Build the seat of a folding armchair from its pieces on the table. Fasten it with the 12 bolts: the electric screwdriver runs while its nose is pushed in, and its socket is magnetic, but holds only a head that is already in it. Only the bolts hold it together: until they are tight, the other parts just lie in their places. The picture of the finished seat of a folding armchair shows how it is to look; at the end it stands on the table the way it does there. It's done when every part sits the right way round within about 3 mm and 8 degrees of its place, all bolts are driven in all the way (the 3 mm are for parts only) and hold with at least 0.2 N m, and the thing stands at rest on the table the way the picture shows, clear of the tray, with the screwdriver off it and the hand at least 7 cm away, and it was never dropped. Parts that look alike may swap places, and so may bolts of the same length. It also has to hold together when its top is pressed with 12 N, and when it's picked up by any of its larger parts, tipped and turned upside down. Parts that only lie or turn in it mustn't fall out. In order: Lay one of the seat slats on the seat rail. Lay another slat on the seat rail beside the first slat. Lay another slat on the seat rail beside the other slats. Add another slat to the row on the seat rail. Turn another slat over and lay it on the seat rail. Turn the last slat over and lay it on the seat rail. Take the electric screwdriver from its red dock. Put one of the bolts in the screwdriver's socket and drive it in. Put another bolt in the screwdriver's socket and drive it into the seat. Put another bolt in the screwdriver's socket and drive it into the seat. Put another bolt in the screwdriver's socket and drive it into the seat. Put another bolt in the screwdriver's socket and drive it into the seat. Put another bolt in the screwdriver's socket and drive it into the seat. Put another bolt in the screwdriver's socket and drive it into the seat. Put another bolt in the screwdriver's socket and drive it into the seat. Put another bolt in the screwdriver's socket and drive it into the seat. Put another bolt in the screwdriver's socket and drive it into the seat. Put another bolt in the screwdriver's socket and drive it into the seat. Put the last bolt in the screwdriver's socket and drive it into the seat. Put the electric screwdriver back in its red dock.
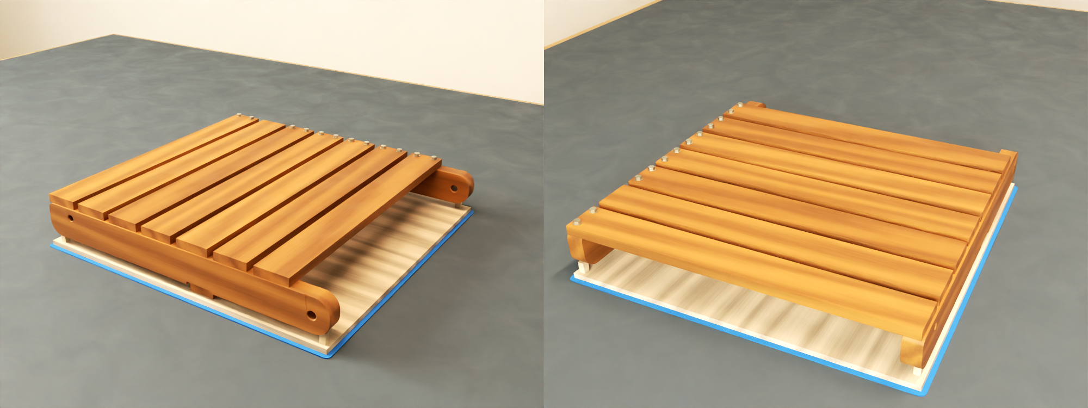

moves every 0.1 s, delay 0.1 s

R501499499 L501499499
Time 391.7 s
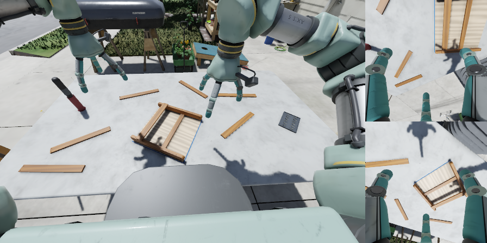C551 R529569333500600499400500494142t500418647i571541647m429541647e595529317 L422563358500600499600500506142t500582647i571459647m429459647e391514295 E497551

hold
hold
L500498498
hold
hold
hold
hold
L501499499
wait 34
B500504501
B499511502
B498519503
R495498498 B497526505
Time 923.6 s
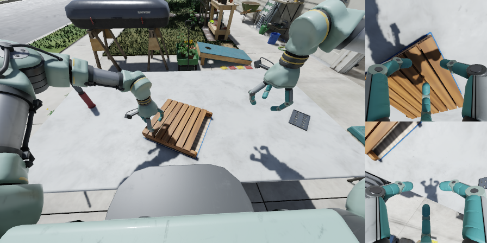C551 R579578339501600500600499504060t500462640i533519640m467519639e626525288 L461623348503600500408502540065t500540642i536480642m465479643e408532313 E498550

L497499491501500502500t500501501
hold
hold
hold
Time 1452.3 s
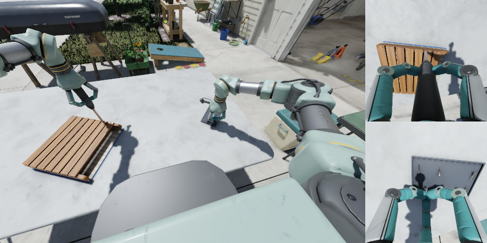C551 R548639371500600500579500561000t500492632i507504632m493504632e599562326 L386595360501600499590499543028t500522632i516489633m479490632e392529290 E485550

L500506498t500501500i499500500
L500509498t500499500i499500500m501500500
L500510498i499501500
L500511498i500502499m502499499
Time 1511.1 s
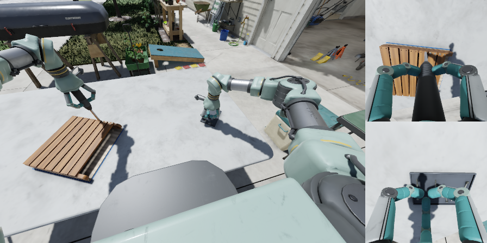C550 R540639377500600501584500554010t500487632i511506633m489506633e590562331 L380598362501600501590499543028t500522632i516489632m478488632e392534293 E485550

hold
L498522497
hold
hold
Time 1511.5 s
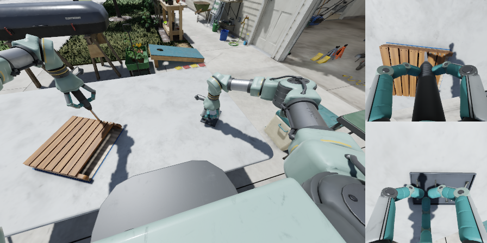C550 R540639377500600501584500554010t500487632i511506633m489506633e590562331 L380598362501600501590499543028t500522632i516489632m478488632e392534293 E485550

L499521497
hold
hold
L498521497
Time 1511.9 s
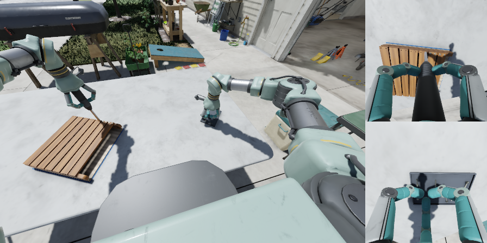C550 R540639377500600501584500554010t500487632i511506633m489506633e590562331 L380598362501600501590499543028t500522632i516489632m478488632e392534293 E485550

hold
L498521496
hold
L499522496
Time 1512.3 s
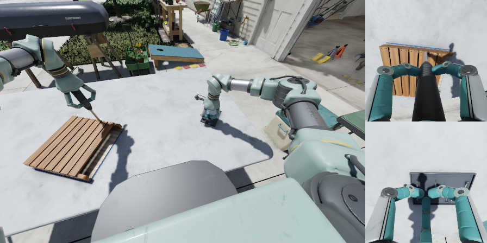C550 R540639377500600501584500554010t500487632i511506633m489506633e590562331 L380598362501600501590499543028t500522632i516489632m478489632e392534293 E485550

hold
hold
hold
hold
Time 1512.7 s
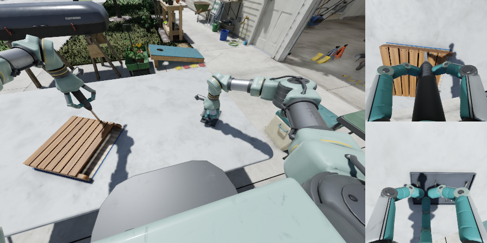C550 R540639377500600501584500554010t500487632i511506633m489506633e590562331 L380598362501600501590499543028t500522632i516489632m478488632e392534293 E485550

hold
hold
Le496519500
hold
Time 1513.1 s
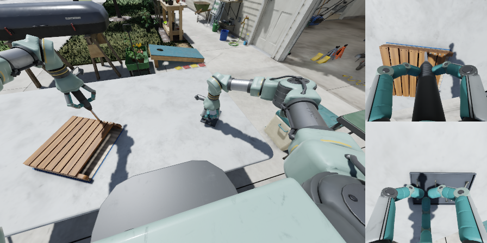C550 R540639377500600501584500554010t500487632i511506633m489506633e590562331 L380598362501600501590499543028t500522632i516489632m478488632e392534293 E485550

hold
hold
hold
hold
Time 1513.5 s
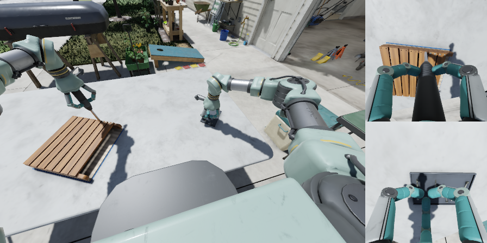C550 R540639377500600501584500554010t500487632i511506633m489506633e590562331 L380599362501600501590499543028t500522632i516489632m478488632e391536293 E485550

hold
hold
hold
hold
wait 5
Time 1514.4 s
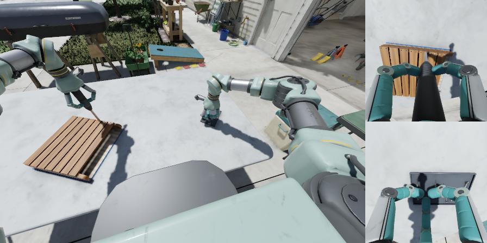C550 R540639377500600501584500554010t500487632i511506633m489506633e590562331 L380599362501600501590499543028t500522632i516489632m478488632e391536293 E485550

hold
hold
hold
hold
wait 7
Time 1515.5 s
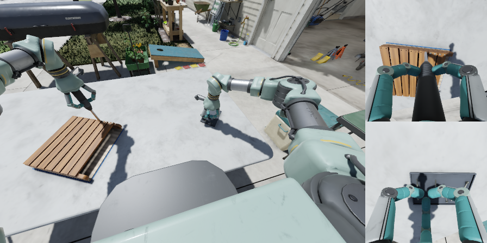C550 R540639377500600501584500554010t500487632i511506633m489506633e590562331 L380599362501600501590499543028t500522632i516489632m478488632e391536293 E485550

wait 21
Lt500486492i482511487m519510488
Lt500495497i493505496m508504496
Lt500501500i500500501m500500501
Lt500502500i502499500m498499500
Lt500503500i503498500m498499500
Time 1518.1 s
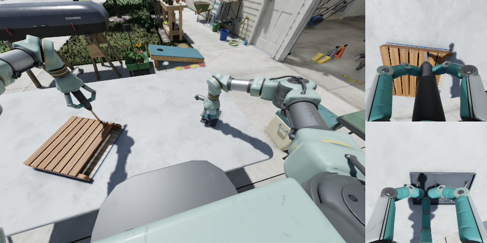C550 R540639377500600501584500554010t500487632i511506633m489506633e590562331 L380599362501600501590499543030t500523632i517489632m477488632e391536293 E485550

Lt500504500i503498500m497498500
Lt500507500i508496500m494496502
Li507497500m496497501
Lm499499500
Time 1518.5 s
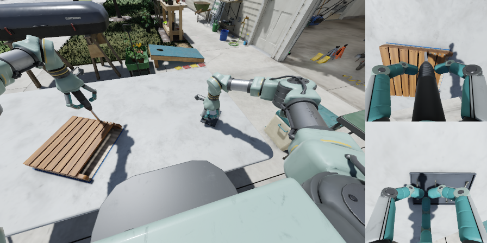C550 R540639377500600501584500554010t500487632i511506633m489506633e590562331 L380599362501600501590499543042t500529632i522485632m473485633e391536293 E485550

Lm501501499
Li502500500m501500499
L498522496497500499500t500501501
L498522495495500499500
L498522494494501499500
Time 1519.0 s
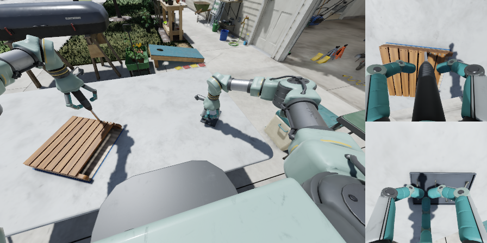C550 R540639377500600501584500554010t500487632i511506633m489506633e590562331 L380599362501600500590499543046t500531632i527484632m473484632e391536293 E485550

L499522494494501499500t500498500i497502500m502502500
Lt500489499i490506500m510506500
Li490506500
Lt500496500i497502500m506504500
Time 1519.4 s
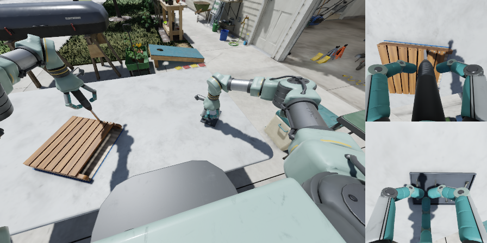C550 R540639377500600501584500554010t500487632i511506633m489506633e590562331 L380599361502600496590500543040t500528633i524486632m476486632e394537296 E485550

Lt500497498i495503497m504502497
Lt500490494i487508490m512507490
Lt500484490i479512483m520511483
Lt500484490i479512483m520511484
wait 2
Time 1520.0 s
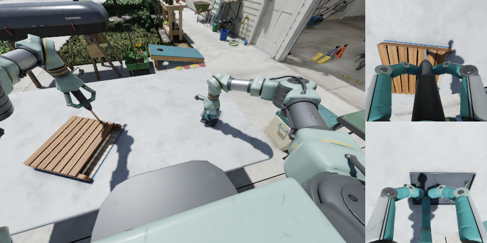C550 R540639377500600501584500554010t500487632i511506633m489506633e590562331 L380599361502600496590500543028t500522632i519489632m481489631e394537296 E485550

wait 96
L499521495t500486490i480511484m518511485
L499515495t500489493i484509488m514509489
L499507495t500492495i488507492m511506493
L499500495t500496498i495503497m505503497
L500495495t500500499i500499500m500499500
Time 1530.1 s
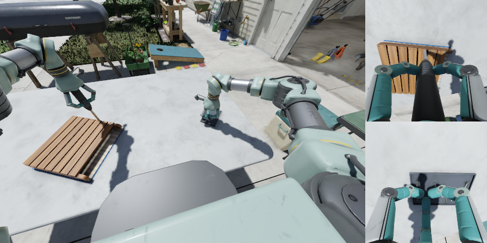C550 R540639377500600500584500554010t500487632i511506633m489506633e590562331 L380598361502600496591500543028t500523632i519489632m481489632e394537295 E485550

L501493495t500500499i499500500m500500499
L501493495t500499499i499500499
Lm501501499
hold
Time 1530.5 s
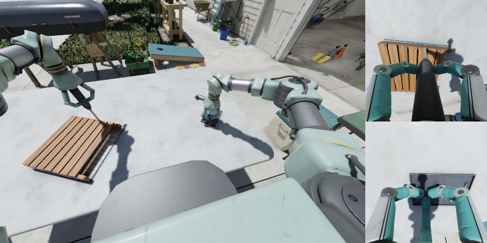C551 R541639376500600500584500554010t500487632i511506633m489506633e591561330 L381596359503600494591500542032t500524632i521488633m481488632e395535293 E485550

Li498501499
hold
Lt500491496i488507493m510506494
Lt500485491i480512485m518511487
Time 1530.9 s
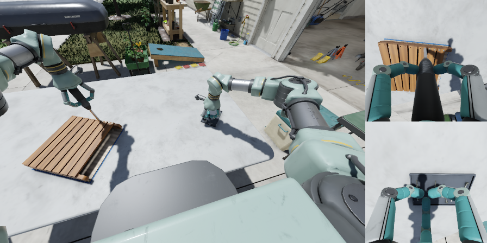C551 R541639376500600501584500554010t500487632i511506633m489506633e592561330 L381596359502600494591500542032t500524632i521488633m480489632e395535294 E485550

Lt500482489i477514481m522513483
Lm521512484
L502496496
L502494496
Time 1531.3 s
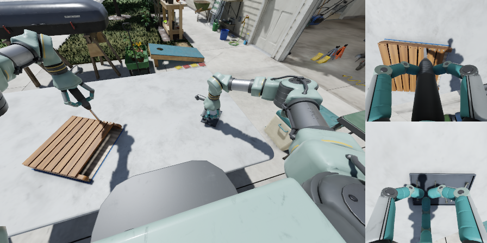C551 R541639376500600500584500554010t500487632i511506633m489506633e592561329 L381596359502600494591500542028t500523632i520488632m482490631e395535293 E485550

L501488496
L500481496
L501475496
L501473496
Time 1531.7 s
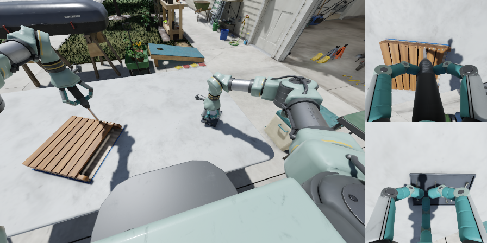C551 R541639376500600500584499554010t500487632i511506633m489506633e592561329 L381594359502600494591500542028t500523632i520488633m482490631e395533293 E485550

L501480497
hold
L501498497
hold
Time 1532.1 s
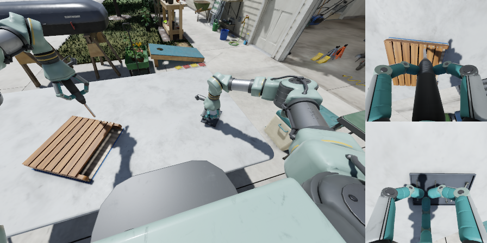C551 R541639376500600500584500554010t500487632i511506633m489506633e591561330 L381586359502600494591500542028t500523632i520488633m482490631e397530294 E485550

hold
hold
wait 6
Li478514482
hold
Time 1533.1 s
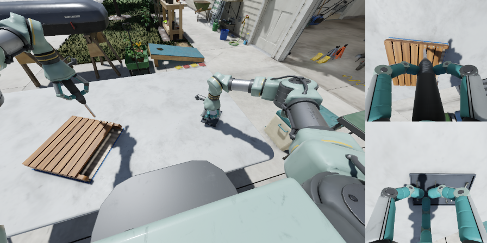C551 R541639376500600500584500554010t500487632i511506633m489506633e592561330 L381586359502600494591500542028t500523632i520488633m482490631e398530294 E485550

hold
Lt500482488
Lm519512485
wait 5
R500493499
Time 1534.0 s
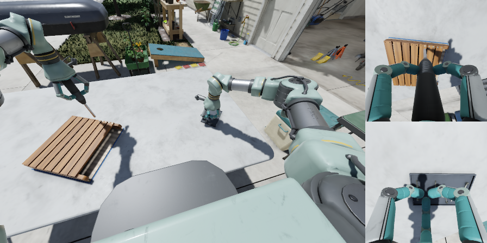C551 R541639376500600500584500554010t500487632i511506633m489506633e592561330 L381586359502600494591500542028t500523632i520489633m483489631e398530294 E485550

R501486499
R501481499500508500500
R500482500500517500500
R499487501500527500500
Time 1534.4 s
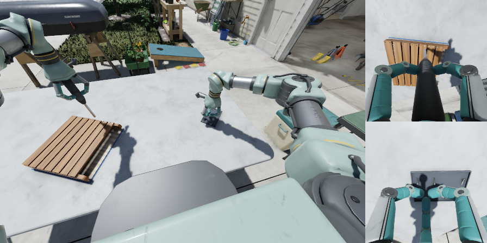C551 R541634376500600500587500549010t500487632i511506633m489506633e592559329 L381586359502600494591500542028t500523632i520489633m483489631e398530294 E485550

R499494502500534500500
R499498502500538500500
R500499502500538500500
R500498501500538500500
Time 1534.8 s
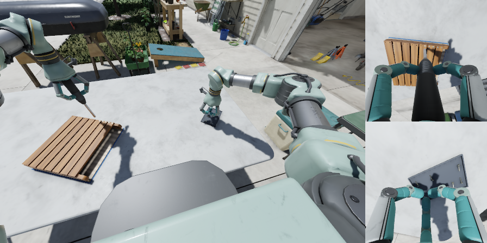C551 R541632377500600500599500513010t500487632i511506633m489506633e592560330 L381586359502600494591500542028t500523632i520489633m483489631e398530294 E485550

R499497501500538500500
R499498501501539500500
R500498501501539500500 L501498496
R500498502500539500500
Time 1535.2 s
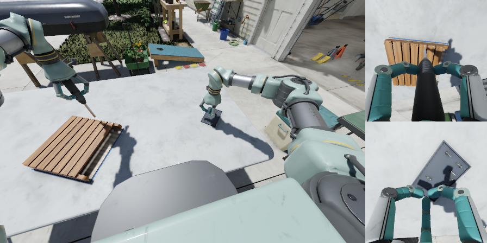C551 R541632377501600500590499457010t500487632i511506633m489506633e591562330 L381586359502600494591500542028t500523632i520489633m483489631e398530294 E485550

R500498502500538500500
R499498502500538500500
R499498501500538500500
R499497501500538500500
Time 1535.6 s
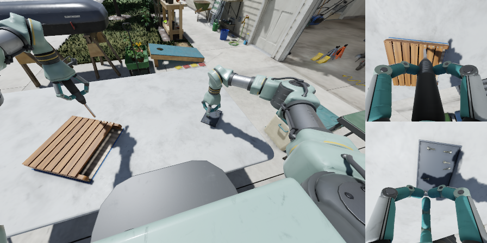C551 R540632378501600500558500419010t500487632i511506633m489506633e591564330 L381586359502600494591500542028t500523632i520489633m483489631e398530294 E485550

R499498501500538500500
R499498502500539500500
R500498502500539500500 Lm519512486
R500498501500538500500
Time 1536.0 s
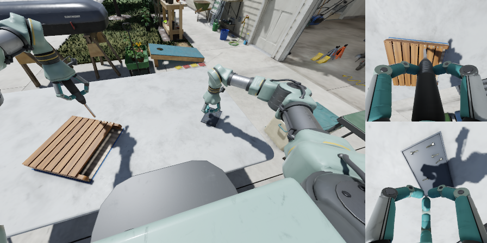C551 R540632379500600499511499401010t500487632i511506633m489506633e590566330 L381586359502600494591500542028t500523632i520489633m483489631e398530294 E485550

R500497500500538499500
R500497501500538499500e493510501
R500497501500539500500
R500499501500539500500
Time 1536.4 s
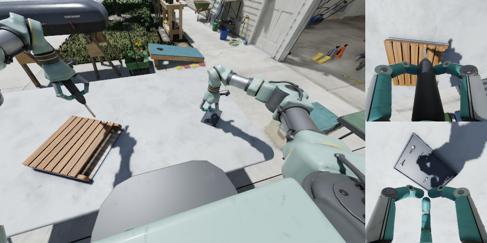C551 R539631379501600499461499408010t500487632i511506633m489506633e589568330 L381586359502600494591500542028t500523632i520489633m483489631e398530294 E485550

R500498502500538500500
R499501501500535500500 Lt500482487
R500505501501531500500
R500511500500521500500
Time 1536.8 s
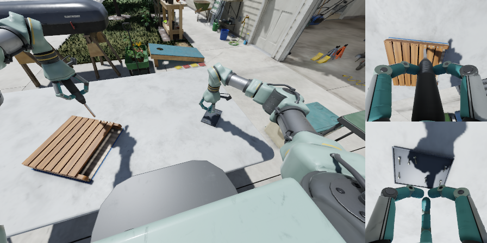C551 R539631380500600499423499437010t500487632i511506633m489506633e588571329 L381586359502600494591500542028t500522632i520489633m482489631e398530294 E485550

R500517499
R499517499
R499513498
R500506498501500500500
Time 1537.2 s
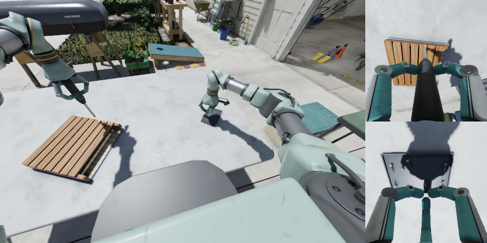C551 R538637381500600498415499448010t500487632i511506633m489506633e586575329 L381586359502600494591500542028t500522632i520488633m482489631e398530294 E485550

hold
R501499499
hold
R500499499
hold
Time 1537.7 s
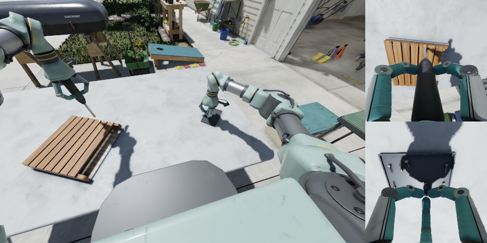C551 R538639381500600499415500448010t500487632i511506633m489506633e586576328 L381586359502600494591500542028t500522632i520488633m482489631e398530294 E485550

hold
hold
hold
hold
hold
hold
hold
hold
hold
hold
hold
hold
hold
hold
hold
hold
hold
hold
hold
hold
Lm519512487
hold
hold
hold
hold
Lm518512487
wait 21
R503501497500499500500
R507505495500497500500 Lm518511487
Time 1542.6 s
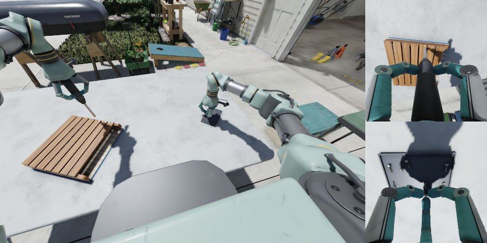C551 R538639381500600499415500448010t500487632i511506633m489506633e586577328 L381586359502600494591500542028t500522632i520488633m482489632e398530294 E485550

R509508495500497500500
R508509495500497500500
R505508497
R503507498
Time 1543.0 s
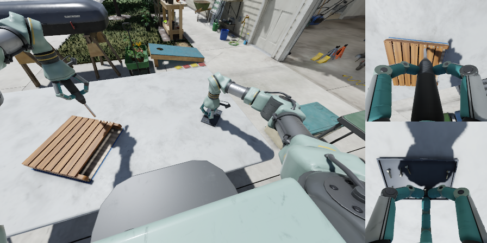C551 R541642379500600499417500445010t500487632i511506633m489506633e588578327 L381586359502600494591500542028t500522632i520488633m482489632e398530294 E485550

R501505499
R500504499
hold
hold
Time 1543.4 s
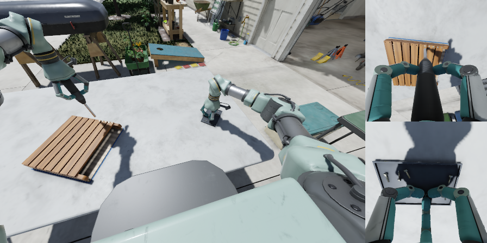C551 R542645379500600499417499444010t500487632i511506633m489506633e588579327 L381586359502600494591500542028t500522632i520488633m482489632e398530294 E485550

Rt500501500i498499499m501499500
Rt500505500i495497499m504498500
hold
Rt500505500i496498500m504498501
Rt500499500i500500499m503498501
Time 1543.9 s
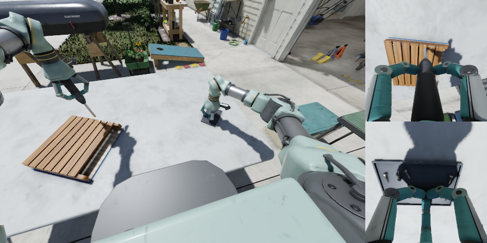C551 R542645379500600499417500444003t500490633i508505633m492505632e588579327 L381586359502600494591500542028t500522632i520488633m482489632e398530294 E485550

Rt500501499i499499499m501499501
Rt500503498i496498497m501499499
R502500497t500506497i493496496m504498497
R504499496t500507496i491496494m505497495
